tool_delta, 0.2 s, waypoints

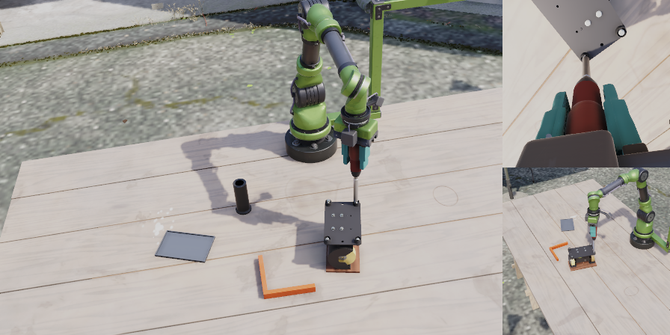R 161 956 1143, 1 100 0, -84 1 55, 35. Camera 1210, -7 64 77, 99 11 0

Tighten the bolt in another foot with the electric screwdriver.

R499499505500500500466
